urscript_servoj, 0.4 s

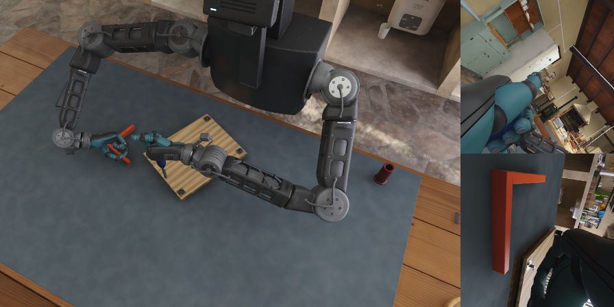R joints 50 78 -81 85 -42 96 -25, 338 -380 67, 12 87 -48, -99 9 -9, 0, tips 18 39 106, 19 51 108, 6 44 67, -10 42 60. L joints 51 21 -73 115 41 -11 106, 349 -223 344, -47 -88 7, -88 47 -5, 0, tips 55 -100 78, 22 -33 65, 5 -33 69, -11 -30 65. Torso joints 312. Base. Camera 804 271 1172, -49 -24 -84, -43 90 0
servoj([0.8660, 1.3680, -1.4124, 1.4837, -0.7277, 1.6799, -0.4419]) # right
rq_move(255) # right
set_thumb([0.018, 0.039, 0.106]) # right
set_index([0.019, 0.051, 0.108]) # right
set_middle([0.006, 0.044, 0.067]) # right
set_ring([-0.010, 0.042, 0.060]) # right
servoj([0.8878, 0.3605, -1.2720, 2.0102, 0.7073, -0.1900, 1.8442]) # left
rq_move(255) # left
set_thumb([0.055, -0.100, 0.078]) # left
set_index([0.022, -0.033, 0.065]) # left
set_middle([0.005, -0.033, 0.069]) # left
set_ring([-0.011, -0.030, 0.065]) # left
set_torso([0.312])
set_base([0.000, 0.000, 0.0000])

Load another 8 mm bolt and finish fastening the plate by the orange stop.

servoj([0.8732, 1.2023, -1.3683, 1.4865, -0.6209, 1.6783, -0.3460]) # right
set_thumb([0.019, 0.042, 0.105]) # right
set_index([0.020, 0.049, 0.106]) # right
set_middle([0.007, 0.044, 0.067]) # right
set_ring([-0.010, 0.041, 0.060]) # right
servoj([0.8971, 0.3624, -1.2730, 2.0147, 0.7103, -0.2033, 1.8454]) # left
set_index([0.022, -0.035, 0.062]) # left
set_middle([0.005, -0.037, 0.063]) # left
set_ring([-0.011, -0.033, 0.061]) # left
set_base([0.000, 0.000, 0.0001])
